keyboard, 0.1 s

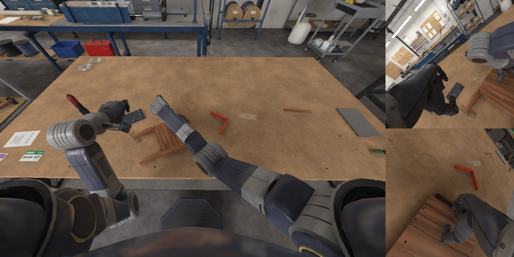R -84 616 433, -19 98 -6, 89 20 40, 27, tips 16 18 107, 16 76 108, 6 44 74, -10 41 66, -21 39 59. L -270 415 343, 0 94 35, 0 35 -94, 27, tips 16 -18 106, 16 -76 107, 6 -44 74, -10 -40 66, -21 -39 60. Base. Head 0 55. Camera 670, 0 82 57, 100 0 0

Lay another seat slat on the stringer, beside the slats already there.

R> d1 x1
